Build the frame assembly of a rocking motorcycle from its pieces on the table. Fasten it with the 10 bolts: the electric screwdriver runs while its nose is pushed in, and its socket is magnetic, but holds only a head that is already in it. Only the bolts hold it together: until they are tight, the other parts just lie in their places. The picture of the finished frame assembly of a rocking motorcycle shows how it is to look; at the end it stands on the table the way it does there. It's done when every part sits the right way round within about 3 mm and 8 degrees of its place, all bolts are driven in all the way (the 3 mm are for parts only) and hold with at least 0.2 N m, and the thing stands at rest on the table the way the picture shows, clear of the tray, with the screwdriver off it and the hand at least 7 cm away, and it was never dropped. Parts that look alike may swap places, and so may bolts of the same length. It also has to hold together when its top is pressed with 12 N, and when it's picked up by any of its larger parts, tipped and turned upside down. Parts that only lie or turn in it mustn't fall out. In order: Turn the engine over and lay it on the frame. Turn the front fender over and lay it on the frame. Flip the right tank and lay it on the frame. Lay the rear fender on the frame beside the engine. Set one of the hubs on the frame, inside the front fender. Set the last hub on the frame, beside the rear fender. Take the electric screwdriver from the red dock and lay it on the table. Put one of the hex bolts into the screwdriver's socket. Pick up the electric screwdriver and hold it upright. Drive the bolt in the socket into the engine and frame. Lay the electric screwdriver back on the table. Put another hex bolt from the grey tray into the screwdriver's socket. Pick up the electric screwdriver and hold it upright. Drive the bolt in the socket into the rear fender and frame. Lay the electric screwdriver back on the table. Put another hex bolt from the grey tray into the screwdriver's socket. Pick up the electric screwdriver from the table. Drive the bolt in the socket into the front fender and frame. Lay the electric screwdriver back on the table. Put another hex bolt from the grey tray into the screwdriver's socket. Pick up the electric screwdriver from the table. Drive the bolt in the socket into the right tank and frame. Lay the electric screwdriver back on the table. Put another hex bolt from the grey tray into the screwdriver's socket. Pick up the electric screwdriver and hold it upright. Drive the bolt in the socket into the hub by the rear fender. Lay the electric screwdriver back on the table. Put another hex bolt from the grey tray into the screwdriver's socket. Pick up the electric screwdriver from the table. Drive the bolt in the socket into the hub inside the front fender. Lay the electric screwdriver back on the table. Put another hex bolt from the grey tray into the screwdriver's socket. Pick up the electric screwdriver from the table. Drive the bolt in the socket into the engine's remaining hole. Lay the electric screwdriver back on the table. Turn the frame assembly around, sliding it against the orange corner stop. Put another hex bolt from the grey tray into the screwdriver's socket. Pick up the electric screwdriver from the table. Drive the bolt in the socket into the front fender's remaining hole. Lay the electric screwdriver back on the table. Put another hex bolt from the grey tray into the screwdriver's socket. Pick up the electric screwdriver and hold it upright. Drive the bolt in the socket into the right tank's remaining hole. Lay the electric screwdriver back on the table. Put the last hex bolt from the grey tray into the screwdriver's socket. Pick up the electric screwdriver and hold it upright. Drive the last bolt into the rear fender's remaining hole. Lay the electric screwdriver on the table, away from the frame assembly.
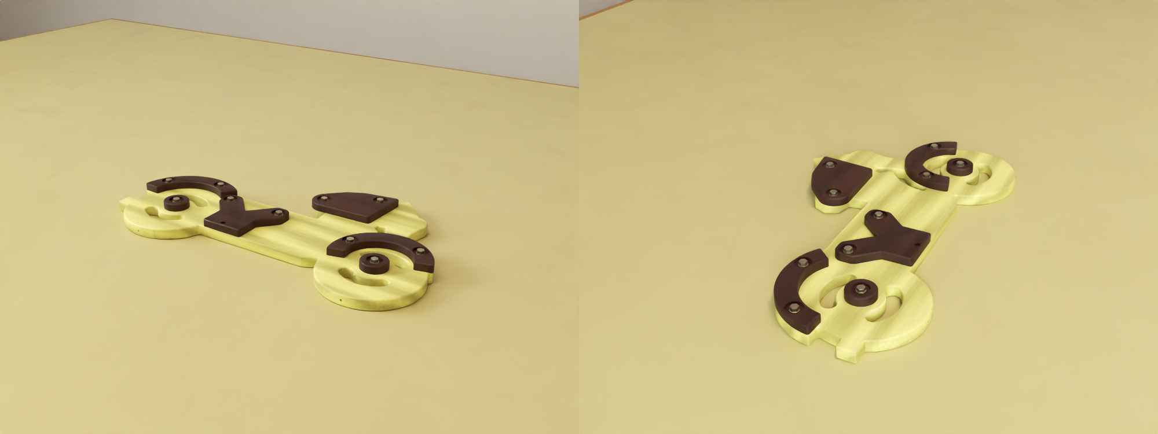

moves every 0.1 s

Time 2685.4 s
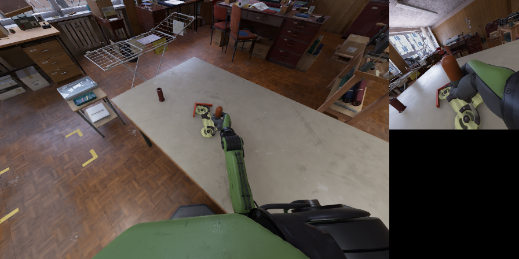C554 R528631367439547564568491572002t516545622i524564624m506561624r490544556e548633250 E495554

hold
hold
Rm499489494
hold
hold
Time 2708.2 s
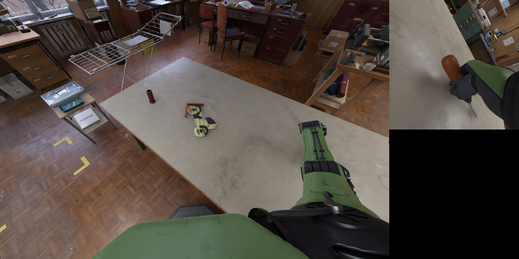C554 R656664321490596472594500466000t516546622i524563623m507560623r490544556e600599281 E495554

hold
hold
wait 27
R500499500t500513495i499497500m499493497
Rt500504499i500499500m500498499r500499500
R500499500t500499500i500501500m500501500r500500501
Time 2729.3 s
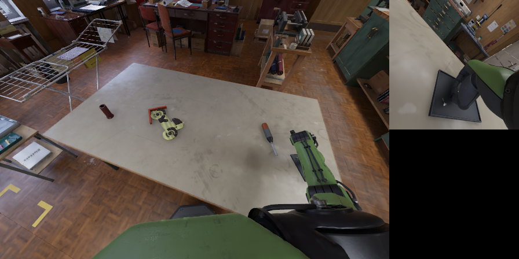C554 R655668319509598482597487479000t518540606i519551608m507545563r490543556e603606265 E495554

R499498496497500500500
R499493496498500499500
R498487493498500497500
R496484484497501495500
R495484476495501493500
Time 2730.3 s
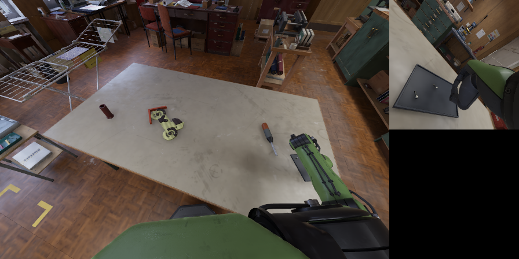C554 R653659308519594473595475480000t518540606i519551608m507545563r490543556e608604254 E495554

hold
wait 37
R500497500
R500490500499501499500
R500489500
R500493500500500499500
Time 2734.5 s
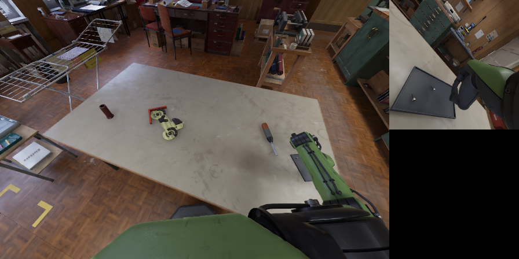C554 R653657308520594472594474479000t518540606i519551608m507545563r490543556e608603255 E495554

hold
hold
hold
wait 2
B500500498
R502501496499501499500 B500500487
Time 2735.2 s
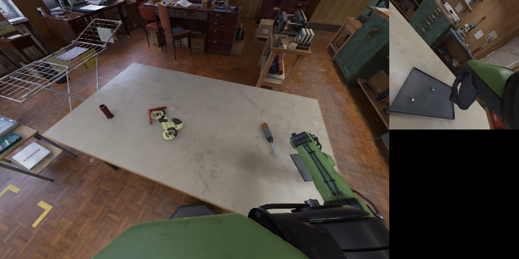C554 R653656308520594472594473480000t518540606i519551608m507545563r490543556e608603254 E495554

R508503489498503498500 B500500470
R515505479497506496500 B500500453
R518507474497507496500 B500500441
R517508474497507496500 B500500433
R513506479498506497500 B500500430
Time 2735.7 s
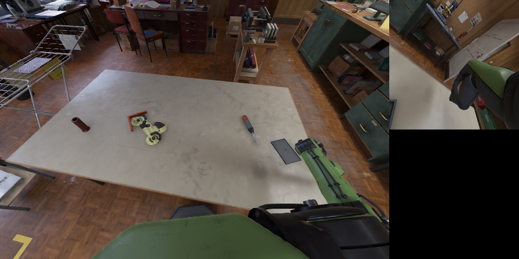C554 R661659297523591465590467471000t518540606i519551608m507545563r490543556e609602255 E495554

R508503487499503498500 B500500432
R502500497 B500500440
R495497506501498501500 B500500452
R489494515502496502500 B500500468
R483493523503494503500 B500500485
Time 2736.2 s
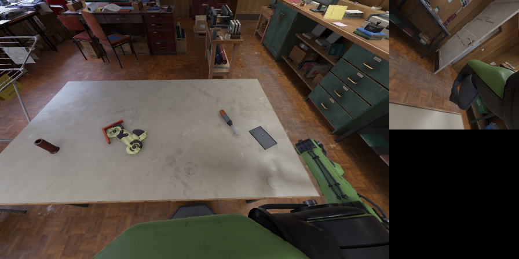C554 R659658299523591467591468473000t518540606i519551608m507545563r490543556e610602253 E495554

R481492527503493504500
R482493525503493504500
R488495516502495503500
R494498508
hold
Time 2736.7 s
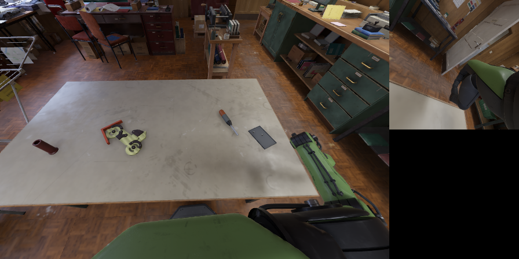C554 R653656308520594472594473480000t518540606i519551608m507545563r490543556e609603254 E495554

R499500502
hold
R500500500
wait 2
R500500500500500500500
hold
R499498501
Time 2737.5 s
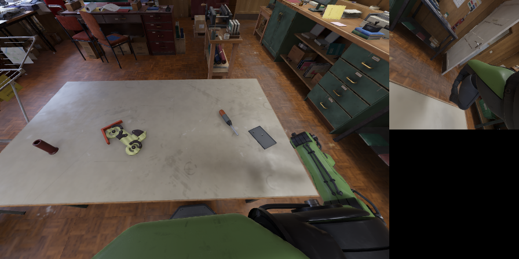C554 R653656308520594472594474480000t518540606i519551608m507545563r490543556e608603254 E495554

R499492501500500499500
R500486501499500498500
R500483500498500498500
R500484500498501498500
R500490500
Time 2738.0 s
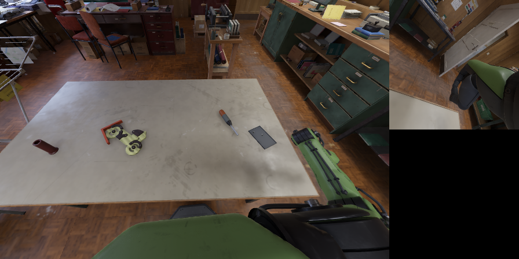C554 R653649308523593470593470479000t518540606i519551608m507545563r490543556e610601255 E495554

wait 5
Ri501497499
Rt500504497i500495502m500500501
Rt501506489i499494510m500499503r500500501
Rt501506481i498497515m500498507r500499504
Rt503505477m499499509r500499506
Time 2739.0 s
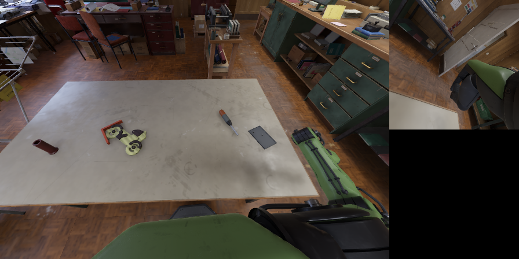C554 R653649308523593470593470479000t519546593i517549622m507543567r490542559e610601255 E495554

Rt503499485m500500504r500499505
Rt501498493i500498500m500500502r500499505
Rt501500497i500497500m500500502r500499504
Rt500500498i500497499m500500504r500499503
Ri500499500
